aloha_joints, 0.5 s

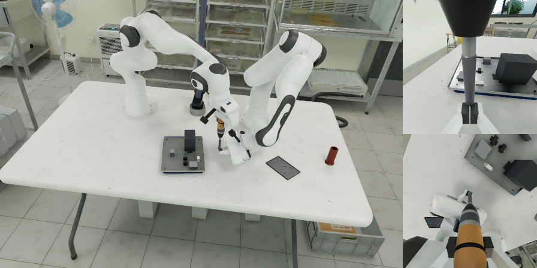R joints 20 28 36 97 -7 59 -78, 465 168 263, -12 12 -99, -73 -69 1, 35. L joints -48 35 46 147 95 52 4, 460 179 89, 27 -94 -22, -96 -28 0, 1. Camera 1648 196 1075, -80 -8 -60, -13 99 4
[-0.833, 0.616, 0.805, 2.568, 1.664, 0.899, 0.073, 0.01, 0.340, 0.488, 0.628, 1.693, -0.123, 1.029, -1.358, 0.44]

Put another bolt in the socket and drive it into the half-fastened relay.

[-0.833, 0.615, 0.805, 2.569, 1.664, 0.900, 0.073, 0.00, 0.340, 0.486, 0.629, 1.694, -0.123, 1.027, -1.358, 0.00]
